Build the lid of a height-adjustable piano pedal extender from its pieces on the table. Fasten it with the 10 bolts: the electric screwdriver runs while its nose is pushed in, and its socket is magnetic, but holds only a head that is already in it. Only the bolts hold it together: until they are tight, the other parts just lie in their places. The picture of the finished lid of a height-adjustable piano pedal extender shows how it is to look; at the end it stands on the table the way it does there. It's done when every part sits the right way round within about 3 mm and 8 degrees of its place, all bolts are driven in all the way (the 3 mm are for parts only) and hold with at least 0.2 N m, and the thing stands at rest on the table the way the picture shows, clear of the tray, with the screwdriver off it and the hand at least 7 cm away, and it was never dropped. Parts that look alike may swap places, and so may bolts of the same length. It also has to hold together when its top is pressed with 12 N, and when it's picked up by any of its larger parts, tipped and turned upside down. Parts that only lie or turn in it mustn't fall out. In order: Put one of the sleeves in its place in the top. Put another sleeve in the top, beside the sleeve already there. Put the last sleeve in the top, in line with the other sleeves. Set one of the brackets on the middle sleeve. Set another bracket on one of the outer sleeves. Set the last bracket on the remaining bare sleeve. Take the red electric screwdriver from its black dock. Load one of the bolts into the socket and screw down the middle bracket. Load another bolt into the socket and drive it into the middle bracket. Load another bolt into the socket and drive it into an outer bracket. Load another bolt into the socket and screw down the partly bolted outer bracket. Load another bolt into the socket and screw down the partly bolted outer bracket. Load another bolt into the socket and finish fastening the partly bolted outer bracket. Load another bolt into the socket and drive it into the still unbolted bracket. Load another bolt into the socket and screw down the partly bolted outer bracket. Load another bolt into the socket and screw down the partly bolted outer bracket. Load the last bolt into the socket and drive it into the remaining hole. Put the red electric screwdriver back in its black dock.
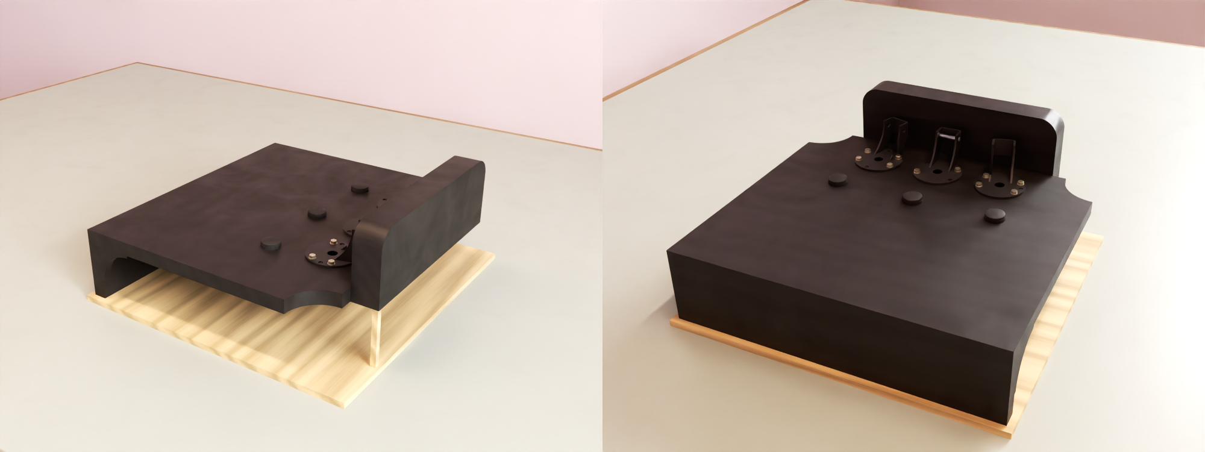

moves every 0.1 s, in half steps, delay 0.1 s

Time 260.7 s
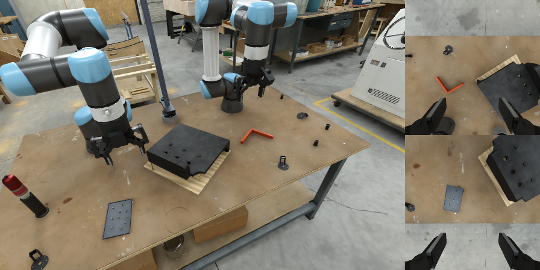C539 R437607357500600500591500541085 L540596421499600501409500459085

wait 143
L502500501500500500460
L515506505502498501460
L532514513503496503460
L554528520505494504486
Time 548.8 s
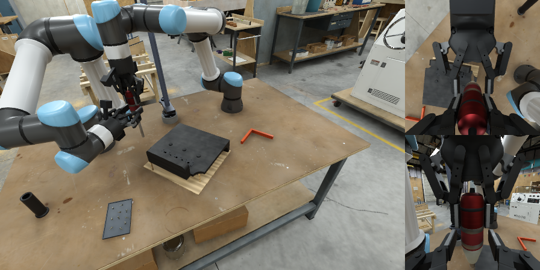C539 R428596412536500593593500464055 L429589415500600498407500536037

R476512431496498501500
R478524434485494501500
R483534442474492502500
R490542448468492502500
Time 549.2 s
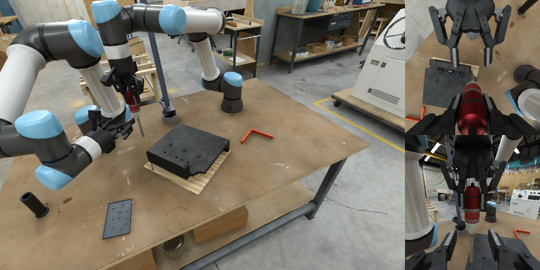C539 R424601397533510594594497467055 L429589415500600498407500536037

R492546453465490503500
R496550454463490503500
R497552453463490503500
R495552450463490503500
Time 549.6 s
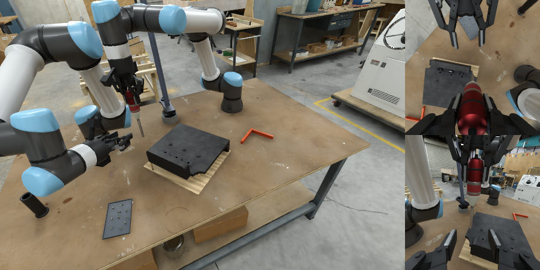C539 R422612387526534590597492476055 L429589415500600498407500536037

R492552449463490503460
R490550448461490504460
R489548450461490504461
R488548452461490502500
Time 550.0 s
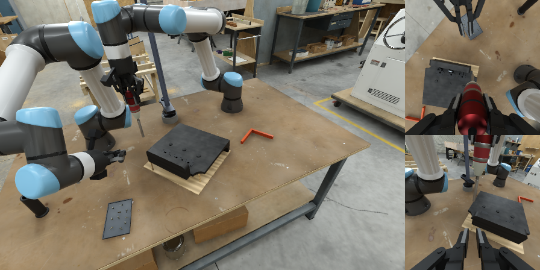C539 R420623376518558580598489486010 L429589415500600498407500536037

R488548454461490502500
R490548455461490504500
R492548453461490504500
R491548451461488504500
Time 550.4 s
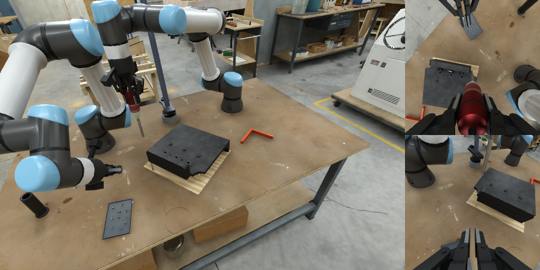C539 R417633365512577563599488496008 L429589415500600498407500536037

R491548451461488504500
R491548451461490502500
R493546449460490501500
R493544449459490503500
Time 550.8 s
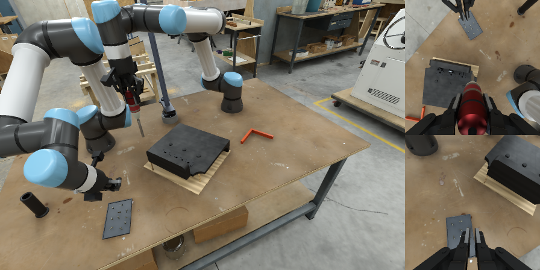C539 R415644354506591541599491507008 L429589415500600498407500536037

R493542451461490504500
R491546451461490502500
R492544455463490503500
R494540460466492501500
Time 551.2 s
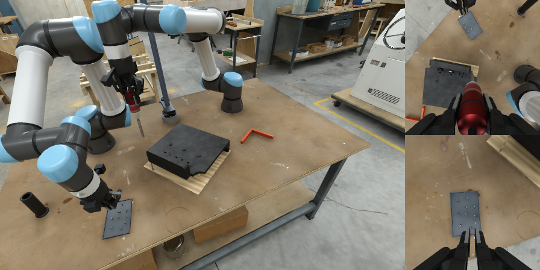C539 R413653344502599516599496516008 L429589415500600498407500536037

R495532469472494501500
R494522479480494502500
R497512489487496502500
R499506496
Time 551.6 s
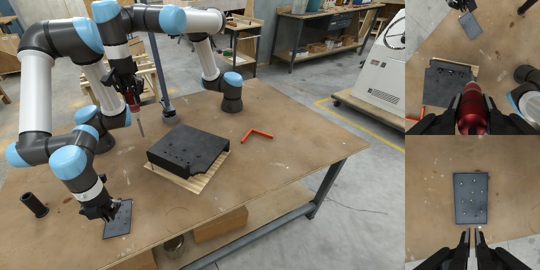C539 R412658338500600502598500520008 L429589415500600498407500536037

hold
R500500500
hold
hold
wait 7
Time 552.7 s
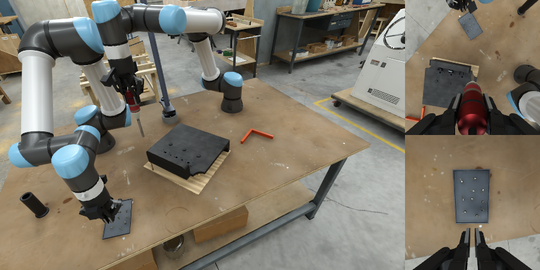C539 R412658338500600500598500520008 L429589415500600498407500536037

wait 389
R499504502498496499500
R498510508498490499500
R498520514496482499500
R499526521495474496500
R499532527493468496500
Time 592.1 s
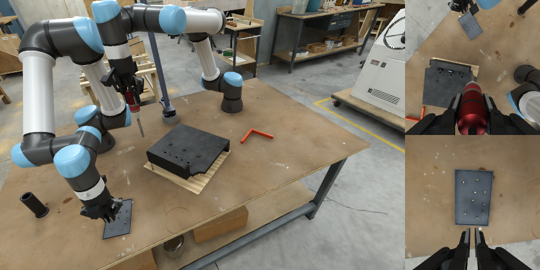C539 R412662340501600498595500530008 L429589415500600498407500536037

R499534529492464498500
R499534529494466498500
R498526527495470496500
R498518520495476496500
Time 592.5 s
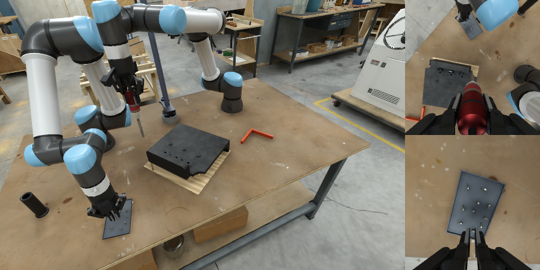C539 R412669347504600494585499553008 L429589415500600498407500536037

R498514514496484499500
R498510508498492499500
R499504504500496500500
hold
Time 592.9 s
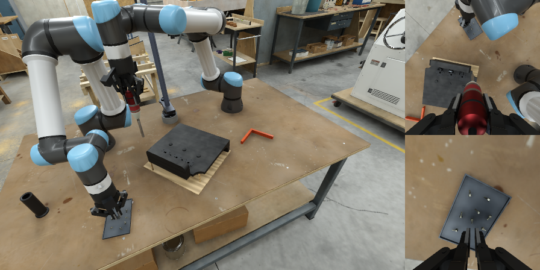C539 R411671349506600493579500562008 L429589415500600498407500536037

hold
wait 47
R498502499500502500500
R496506499
R496510499500504500500
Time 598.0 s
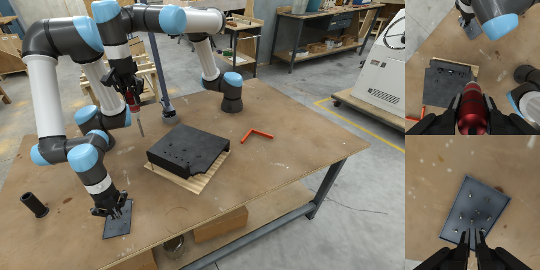C539 R411672349506600493579500561008 L429589415500600498407500536037

R498512499500504500500
R500510500500504500500
R502510501500504500500
R502510501500504500500
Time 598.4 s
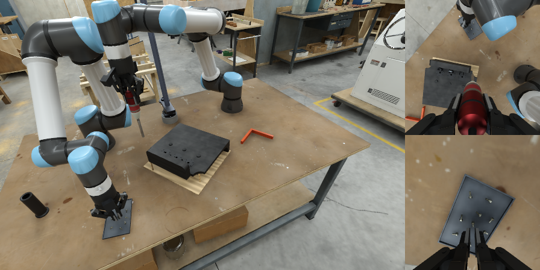C539 R411674349506600493581499559008 L429589415500600498407500536037

R500508500
R501504498
R500504500
R500504500
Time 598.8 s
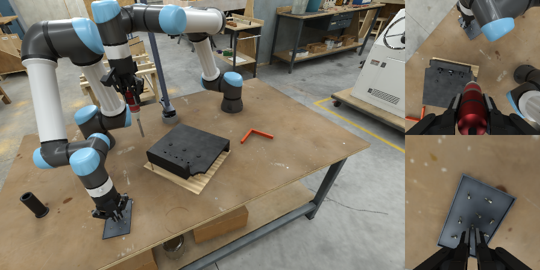C539 R411675349506600493581499558008 L429589415500600498407500536037

R500504500
R500504500
hold
R500502500
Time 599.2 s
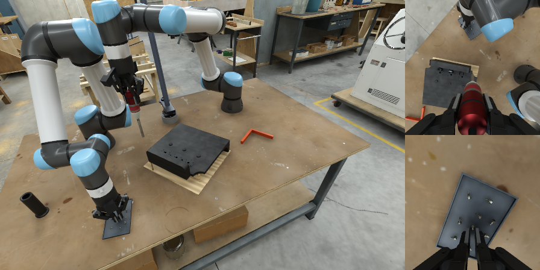C539 R411676349506600493581499558008 L429589415500600498407500536037

R500504500
hold
R498502499
R498504499
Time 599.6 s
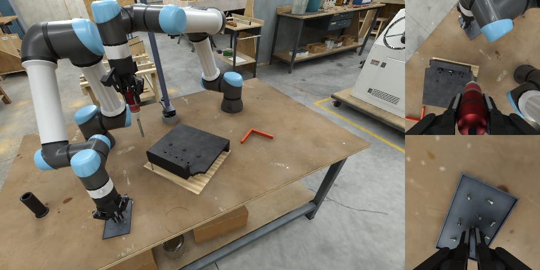C539 R411677349506600493581499558008 L429589415500600498407500536037

R500500500 L500500500
hold
hold
hold
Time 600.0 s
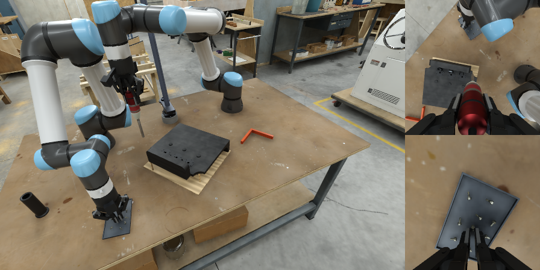C539 R411677349506600493581499558008 L429589415500600498407500536037

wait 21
R500500500501500503500
R500498500507500504500
R502498501507500504500
hold
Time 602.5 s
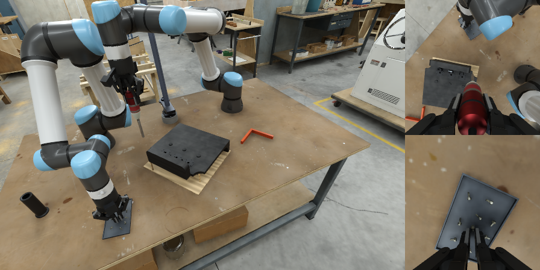C539 R411676349504600496581500558008 L429589415500600498407500536037

hold
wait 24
R500502500
hold
hold
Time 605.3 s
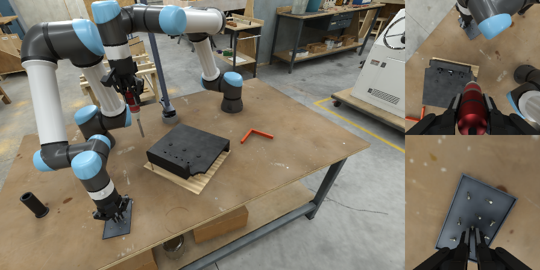C539 R411677349503600496581500558008 L429589415500600498407500536037

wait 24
R500500500500500500492
hold
hold
hold
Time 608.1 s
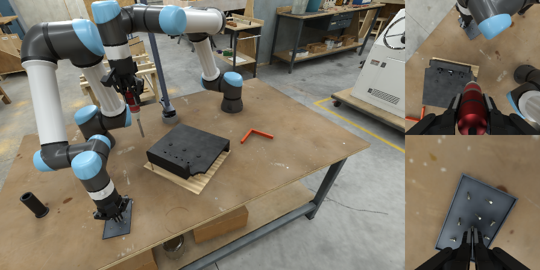C539 R411677349503600496581500558002 L429589415500600498407500536037

hold
hold
hold
hold
R500500500500500500506
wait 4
R500490500
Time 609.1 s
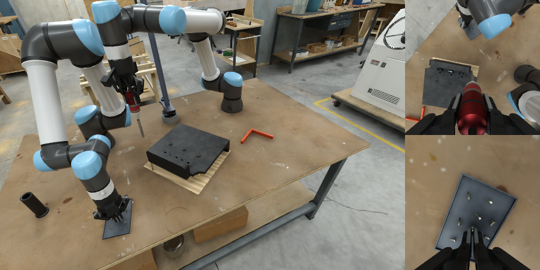C539 R411677349503600496581500558002 L429589415500600498407500536037

R498476499
R498472499
R500478500
R502488501
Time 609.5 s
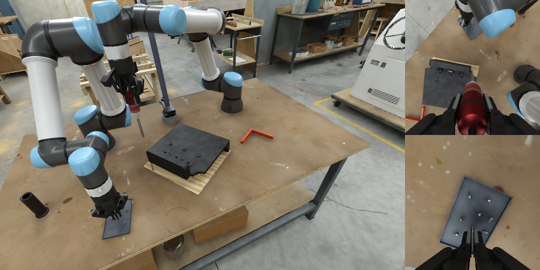C539 R411672349503600496581500558002 L429589415500600499407500536037

hold
R500500500
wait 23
R500498500 L501500496500502500500
R501488503504502501500 L502504486500506500500
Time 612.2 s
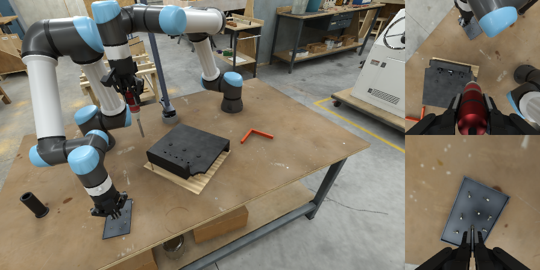C539 R411671349503600496581500558002 L429589415500600498407500536037

R503478505508506501500 L506512470500514500500
R509480505517512499500 L511522449500522500500
R513490506525518500500 L514530431500528500500
R513496506532520500500 L517534423500534500500
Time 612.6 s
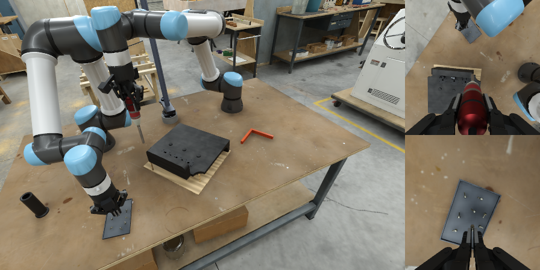C539 R413668350503600507586494550002 L431594404499600499414500550037

R513496506532520500500 L517536423500536500500
R513496506534522501500 L520540420500536500500
R513494506534522501500 L522542421500536500500
R513496506532522498500 L523540423500536500500
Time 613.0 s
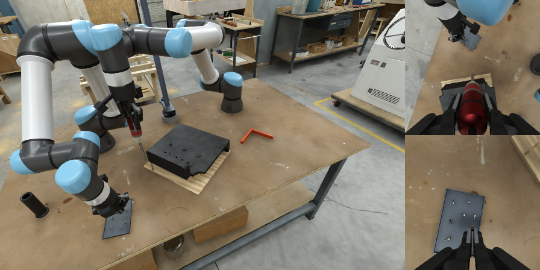C539 R415666352506595529593484533002 L435603388499600500430499572037

R515496507532522498500 L522538427500534500500
R515496505534522501500 L517534434500530500500
R513494504534522501500 L512528443498524499500
R511494504532522498500 L507518460498518499500
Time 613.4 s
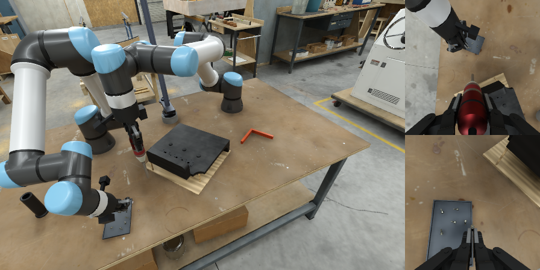C539 R418665353512586549597479513002 L439610373499600500449499586037

R513494504532522498500 L504510474500512500500
R513494504532522500500 L502502488
R513494504532522500500
R513494504532522498500
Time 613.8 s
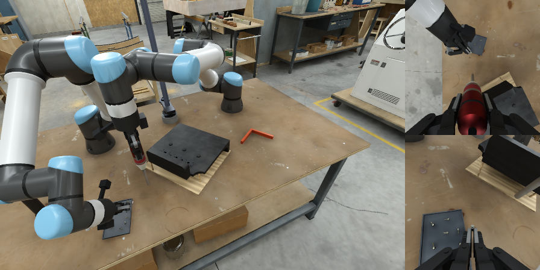C539 R421664354522573565597478492002 L440612370499600500453499588037

R513494504534522499500
R513494504534522499500
R513492504532522498500
R515494505532522500500
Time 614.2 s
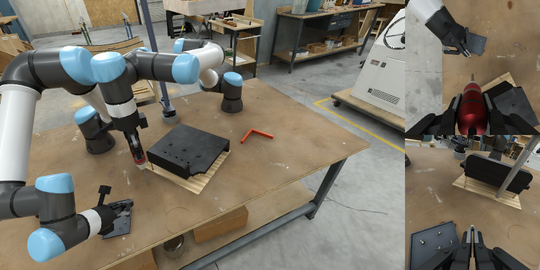C539 R424662355534556576594482471002 L440612370499600500453499588037

R515494505532522500500
R515494505532522500500
R513494504532522498500
R514494502532522498500
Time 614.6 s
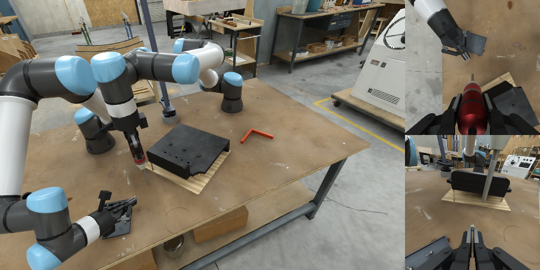C539 R428661356547538580588491453002 L440612370499600500453499588037

R515492505530520499500
R522492522523516499500
R527494534515510499500
R527496534506506500500
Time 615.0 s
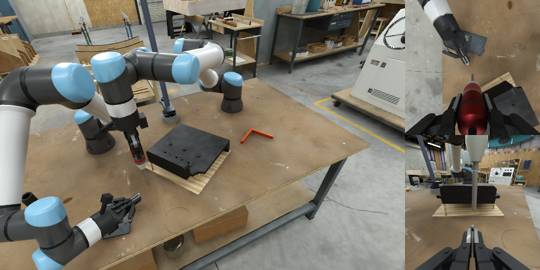C539 R432659360556523579582500442002 L440612370499600500453499588037

R521496526502502501500
R510498514
hold
hold
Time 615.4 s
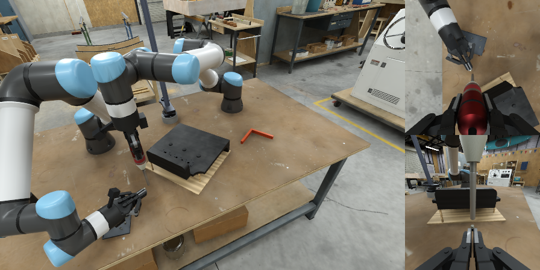C539 R435659364557523579581500441002 L440612370499600500453499588037

hold
R500500500
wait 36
R500500500500500500508
R503502503
R506504508
R509504511503500499500
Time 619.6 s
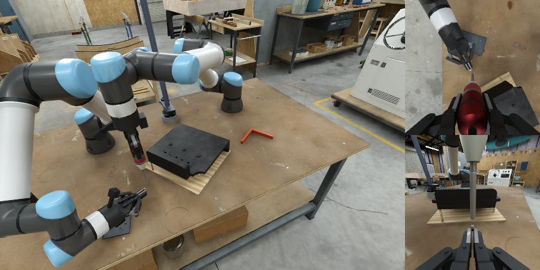C539 R435659364557523579581500441003 L440612370499600500453499588037

R510502509503500497500
R508502509509500492500
R504502508516500489500
R504502508519500487500
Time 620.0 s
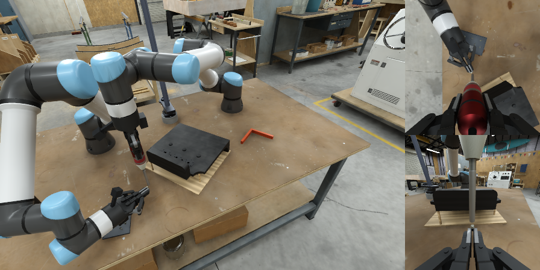C539 R437659366558517580581500441003 L440612370499600500453499588037

R504500506519500487500
R504502506516500489500
R503502503511500491500
R502498501
